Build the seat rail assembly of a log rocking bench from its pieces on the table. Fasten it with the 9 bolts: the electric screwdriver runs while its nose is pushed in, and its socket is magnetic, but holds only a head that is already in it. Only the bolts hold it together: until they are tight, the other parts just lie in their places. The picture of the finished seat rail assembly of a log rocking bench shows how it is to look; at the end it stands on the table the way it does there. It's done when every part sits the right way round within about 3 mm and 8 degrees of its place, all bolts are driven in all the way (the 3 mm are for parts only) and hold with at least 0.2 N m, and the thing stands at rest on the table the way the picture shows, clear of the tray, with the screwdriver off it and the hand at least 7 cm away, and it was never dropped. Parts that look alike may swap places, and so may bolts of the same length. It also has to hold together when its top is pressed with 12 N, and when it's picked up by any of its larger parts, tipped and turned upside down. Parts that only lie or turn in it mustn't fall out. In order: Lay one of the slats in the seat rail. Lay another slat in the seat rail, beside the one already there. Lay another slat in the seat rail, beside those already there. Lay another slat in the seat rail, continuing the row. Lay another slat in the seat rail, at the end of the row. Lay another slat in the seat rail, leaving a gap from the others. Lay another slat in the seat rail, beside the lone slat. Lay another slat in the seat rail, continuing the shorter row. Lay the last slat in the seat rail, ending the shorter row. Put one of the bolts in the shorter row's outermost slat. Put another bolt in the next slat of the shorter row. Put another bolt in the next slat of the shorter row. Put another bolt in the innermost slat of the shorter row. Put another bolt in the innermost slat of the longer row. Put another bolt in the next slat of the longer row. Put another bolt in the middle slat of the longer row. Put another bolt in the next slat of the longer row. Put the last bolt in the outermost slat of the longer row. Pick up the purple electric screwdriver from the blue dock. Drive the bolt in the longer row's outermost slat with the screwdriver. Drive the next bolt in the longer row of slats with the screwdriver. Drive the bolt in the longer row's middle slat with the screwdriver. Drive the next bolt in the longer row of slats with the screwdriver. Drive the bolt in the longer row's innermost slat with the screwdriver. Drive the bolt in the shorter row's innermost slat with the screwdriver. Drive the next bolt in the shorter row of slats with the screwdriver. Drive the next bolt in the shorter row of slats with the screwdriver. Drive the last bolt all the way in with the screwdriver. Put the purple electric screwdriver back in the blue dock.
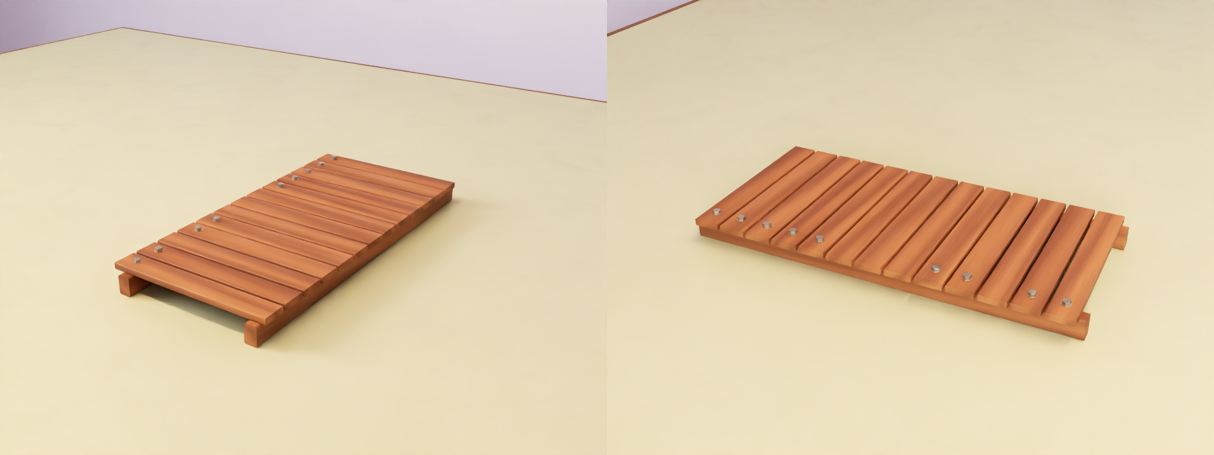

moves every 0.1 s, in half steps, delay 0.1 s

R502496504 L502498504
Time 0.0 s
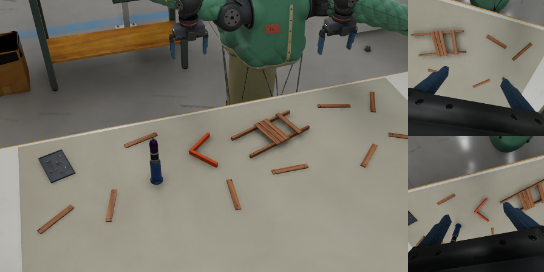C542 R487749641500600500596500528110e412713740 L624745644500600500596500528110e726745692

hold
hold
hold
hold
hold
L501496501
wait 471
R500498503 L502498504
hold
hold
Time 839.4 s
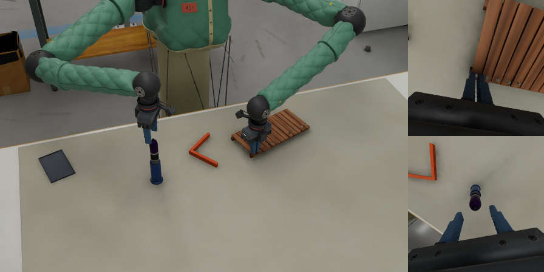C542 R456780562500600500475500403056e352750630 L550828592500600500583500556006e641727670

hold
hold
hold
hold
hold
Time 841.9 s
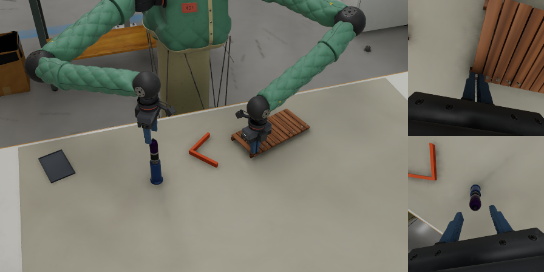C542 R456780562500600500475500403056e352750630 L550828592500600500583500556006e641727670

hold
hold
hold
hold
hold
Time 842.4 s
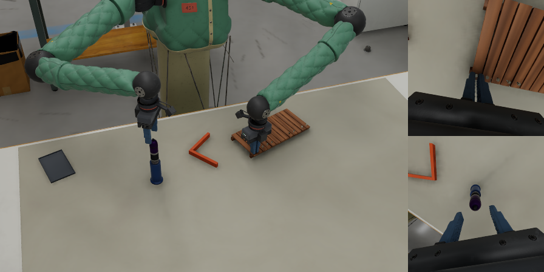C542 R456780562500600500475500403056e352750630 L550828592500600500583500556006e641727670

hold
hold
hold
hold
hold
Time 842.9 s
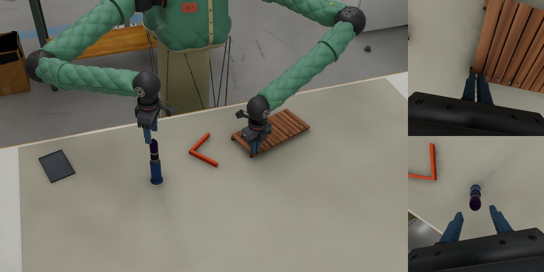C542 R456780562500600500475500403056e352750630 L550828592500600500583500556006e641727670

hold
hold
hold
hold
hold
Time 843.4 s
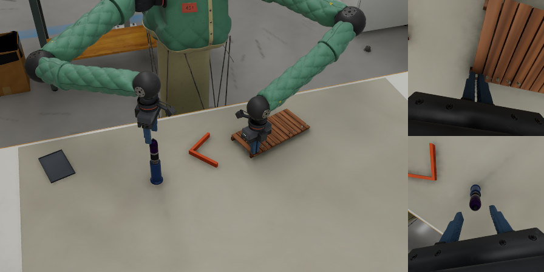C542 R456780562500600500475500403056e352750630 L550828592500600500583500556006e641727670

hold
hold
hold
hold
hold
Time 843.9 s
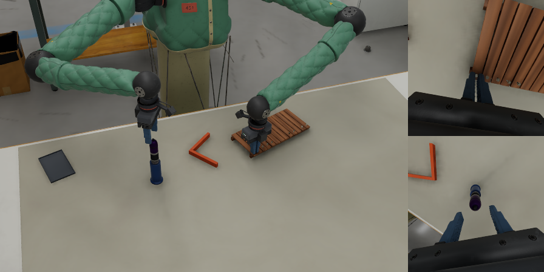C542 R456780562500600500475500403056e352750630 L550828592500600500583500556006e641727670

hold
hold
hold
hold
hold
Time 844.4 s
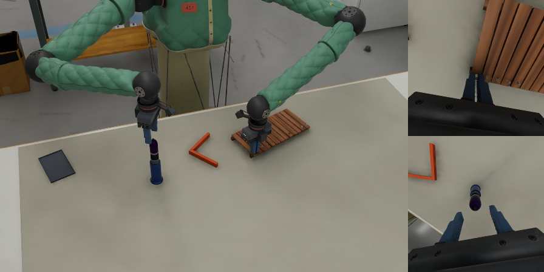C542 R456780562500600500475500403056e352750630 L550828592500600500583500556006e641727670

hold
hold
hold
hold
hold
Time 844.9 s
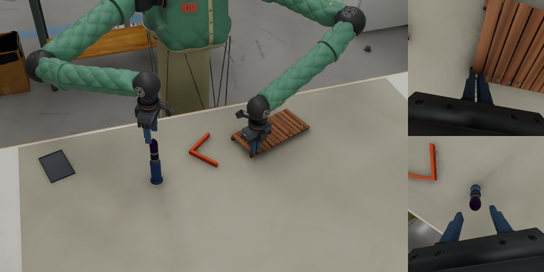C542 R456780562500600500475500403056e352750630 L550828592500600500583500556006e641727670

hold
hold
hold
hold
hold
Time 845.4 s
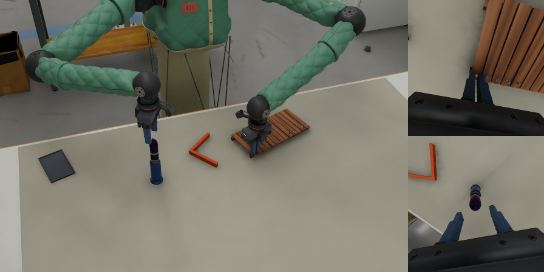C542 R456780562500600500475500403056e352750630 L550828592500600500583500556006e641727670

hold
hold
hold
hold
hold
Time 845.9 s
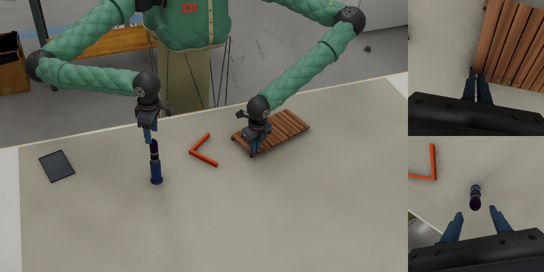C542 R456780562500600500475500403056e352750630 L550828592500600500583500556006e641727670

hold
hold
hold
hold
L500498503500500500514
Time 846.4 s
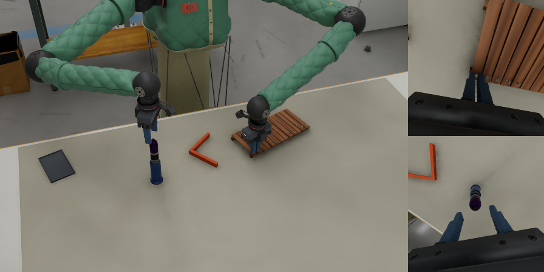C542 R456780562500600500475500403056e352750630 L550828592500600500583500556006e641727670

L500498503500500500504
hold
L501496501
hold
hold
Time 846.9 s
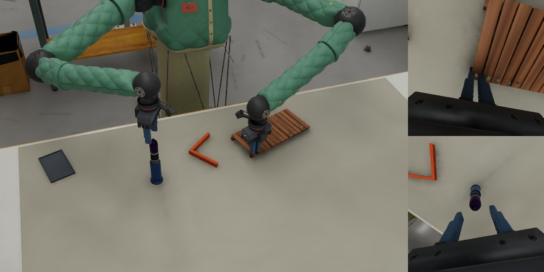C542 R456780562500600500475500403056e352750630 L550828592500600500583500556010e640727670

R501504501 L500490503
R504524501 L502470504497502500500
R506546503 L506450514493508499490
R504560504 L517448540484516496500
R503566503 L529458566477524495500e550470552
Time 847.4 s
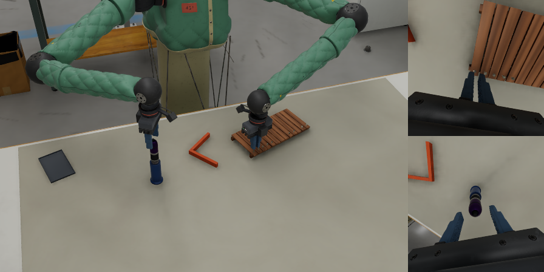C542 R456787562500600500475500403056e352752630 L551821594501600496585501553000e642725672

R503564503 L537474581474528492500
R504554504 L541486588473528491500
R503540503 L543496592474528490500e558498573
R503522503 L541502588477526489500
R501510501 L538506579477524489500
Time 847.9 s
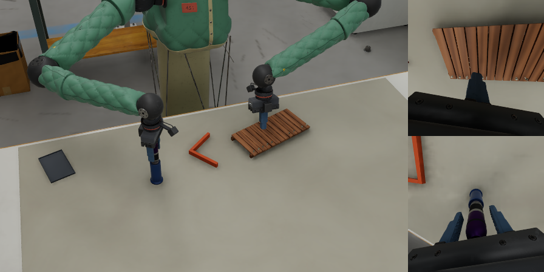C542 R457802562500600500475500403056e352758632 L561817616505596471596504528000e659718691

R501500501500500500460 L532512565480520489500e536514553
R500498503500500500460 L520526543488514492500
R499498501500500500460 L508530518493508496500
R500500500500500500460 L502522507497504497500
R501498501500500500490
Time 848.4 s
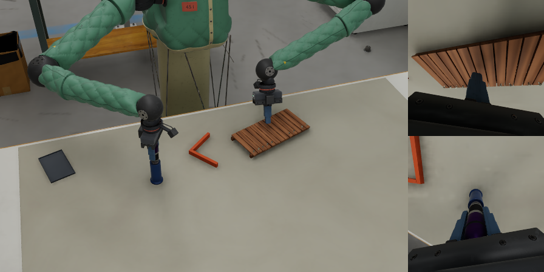C542 R457803562500600500475500403029e352758632 L567822628506591458599500515000e667722703

R503498503500500500490
R503498503500500500490
hold
hold
R503498503499500499500
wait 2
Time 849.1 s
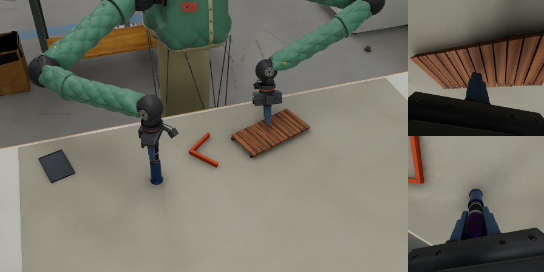C542 R457803562499600500475500403029e352758632 L567822628506591458599500514000e667723703

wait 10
R503496503
R503484503
R503468503
R500442503
R499422504
R499404504
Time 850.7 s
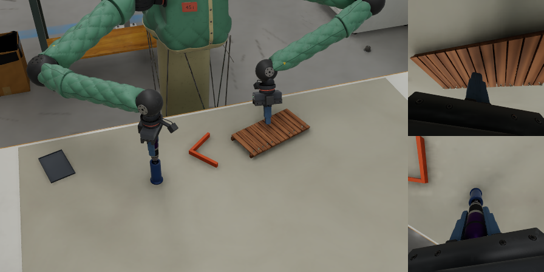C542 R457795562500600500475500403029e352756632 L567822628506591458599500514000e667723703

R500394503
R507388504500506500500
R522396509500512500500e532466469 L501498501
R554426521500516500500e541452462
R586462531500518500500e551444457 Le496498493
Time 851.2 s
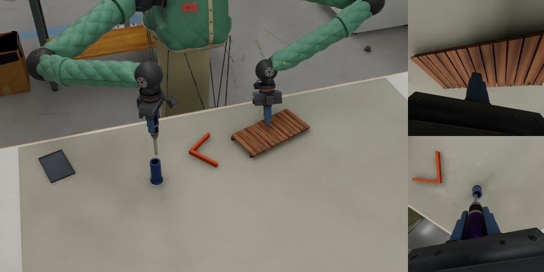C542 R459769563500600500470500405029e354747628 L567823628506591459599500514000e667723703

R600490536500520500500e562464457
R605506538500520500500
R602516538500520500500
R602516538500520500500
R599512535500520500500
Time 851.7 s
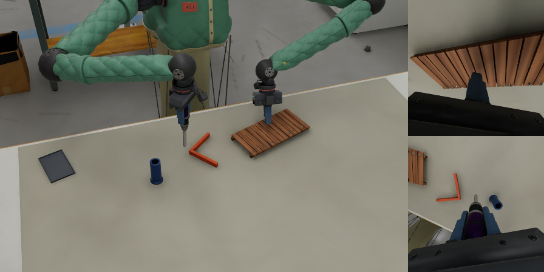C542 R486770572499600500453500412029e369741617 L567823628506591458599500514000e667722703

R602514535500520500500
R600512536499520499500e587512466
R602512540499520499500
R600510542500520500500
R599512541500520500500
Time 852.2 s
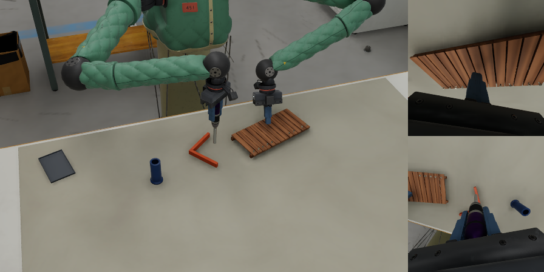C542 R514774582500600500437500423029e390743608 L567822628506591458599500514000e667722703

R597512536500520500500e590492477
R597514536499520499500e588474479
R596514535499520499500
R589524534501520499500
R570540525501518499500
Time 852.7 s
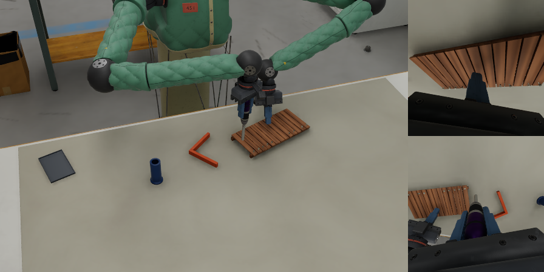C542 R541779591499600500423500436029e414741603 L567823628506591458599500514000e667722703

R542556514499516499500
R516554509499510499500
R502540507499506499500
R497518503
R497504503
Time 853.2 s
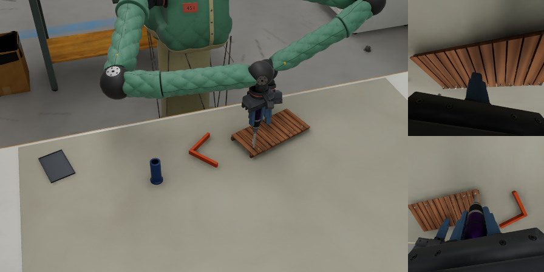C542 R549792594500600500417500445029e423748602 L567822628506591458599500514000e667722702

hold
hold
hold
hold
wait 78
L497506503
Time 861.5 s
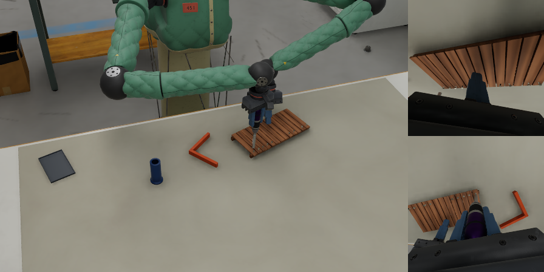C542 R549793594500600500417500445029e423749602 L567822628506591458599500514000e667722703

L497516503
L500522503
L500524503
L499520504
L497514503
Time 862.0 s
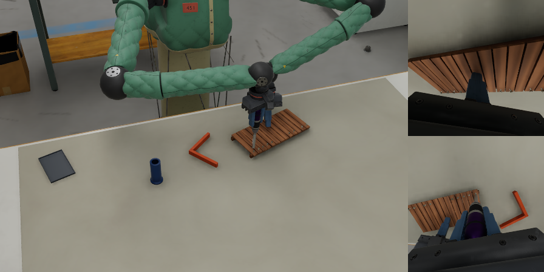C542 R549793594500600500417500445029e423749602 L568827628506591458599500514000e667725702

L497512503
R497496500 L497510503
hold
L497508503
hold
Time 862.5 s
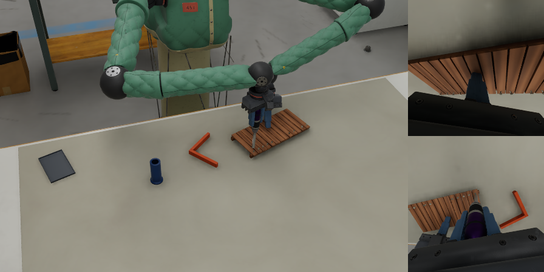C542 R549793594500600500417500445029e424749602 L567828629507590458599500514000e667726702

L497506503
hold
hold
hold
hold
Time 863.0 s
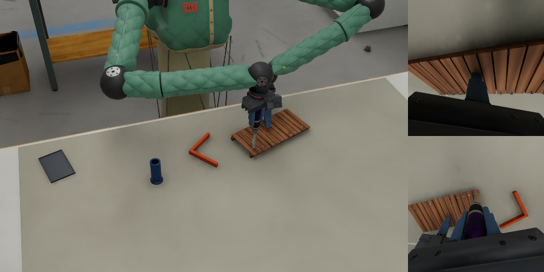C542 R549793594500600500417500445029e423749602 L567828629506590458599500514000e667726702

Le525658559
Re507498498
hold
hold
L500504500
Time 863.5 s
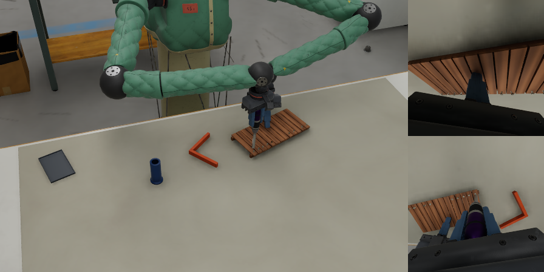C542 R549793594500600500417500445029e423748602 L567828629506591458599500514000e670745709

L500506500
hold
L501508501
hold
hold
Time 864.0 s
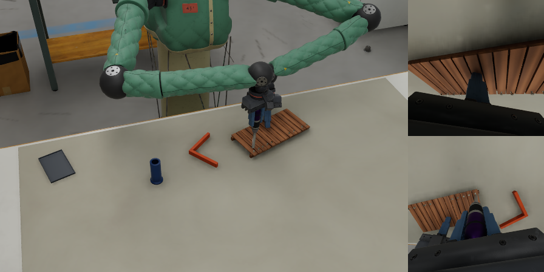C542 R549793594500600500417500445029e423748602 L567828629506591458599500514000e670746710

hold
hold
hold
hold
hold
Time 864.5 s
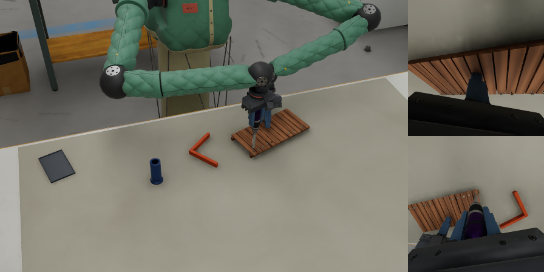C542 R549793594500600500417500445029e424748602 L567828629506591458599500514000e670746710

hold
hold
hold
hold
hold
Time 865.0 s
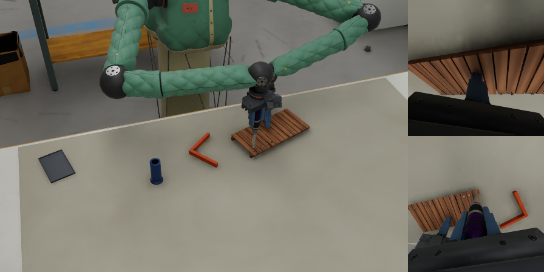C542 R549793594500600500417500445029e424748602 L567828629506591458599500514000e670746710

hold
hold
hold
hold
hold
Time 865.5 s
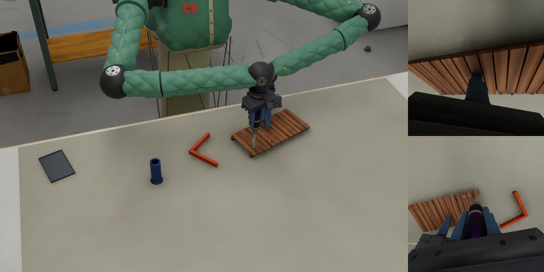C542 R549793594500600500417500445029e424748602 L567828629506591458599500514000e670746710

hold
hold
hold
hold
hold
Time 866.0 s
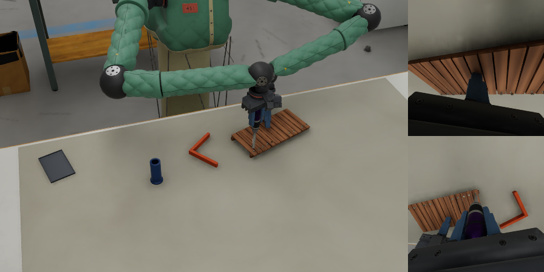C542 R549793594500600500417500445029e424748602 L567828629506591458599500514000e670746710

hold
hold
hold
hold
hold
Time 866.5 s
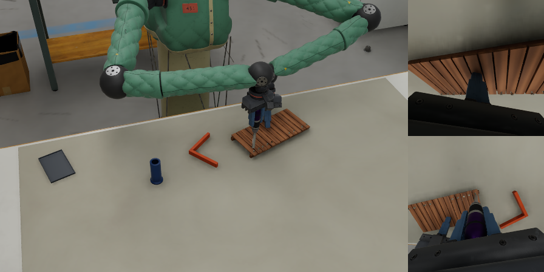C542 R549793594500600500417500445029e424748602 L567828629506591458599500514000e670746710

hold
hold
hold
hold
hold
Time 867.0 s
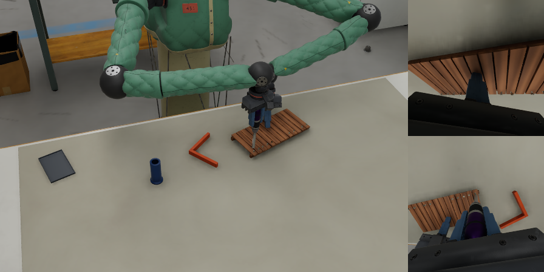C542 R549793594500600500417500445029e424748602 L567828629506591458599500514000e670746710

hold
hold
hold
hold
hold
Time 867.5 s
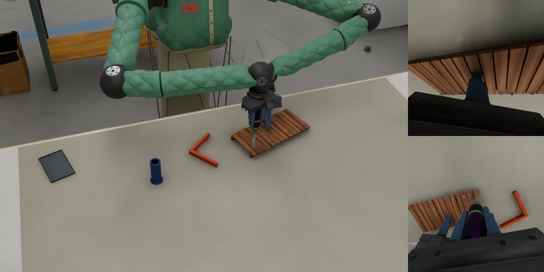C542 R549793594500600500417500445029e424748602 L567828629506591458599500514000e670746710

hold
hold
hold
hold
hold
